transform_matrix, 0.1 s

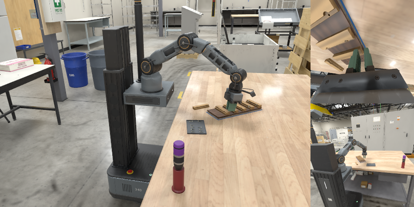R 565 -201 58, -12 4 -99, 39 -92 -8, 13. Base. Camera 471 -1516 616, -23 89 -38, 97 24 -3
matrix: 0.913 0.391 -0.119 0.565 0.398 -0.917 0.038 -0.201 -0.094 -0.082 -0.992 0.058; gripper: 0.013
base: 0.000 0.000 0.000

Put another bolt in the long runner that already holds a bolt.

matrix: 0.909 0.313 -0.275 0.530 0.325 -0.946 -0.001 -0.241 -0.260 -0.088 -0.961 0.055
base: 0.000 0.000 0.001
